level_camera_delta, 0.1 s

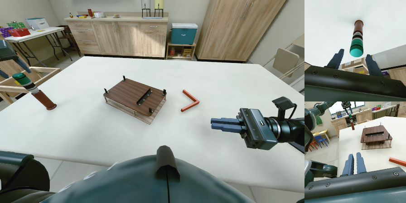R 207 287 184, -93 23 27, 28 0 96, 9. L -587 220 399, -21 94 27, -78 1 -62, 62. Base. Head 6 45. Camera 440, 0 71 71, 100 0 0

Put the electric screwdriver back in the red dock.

R500499500500500500501 L499478499500500500500 B500500500 E501501
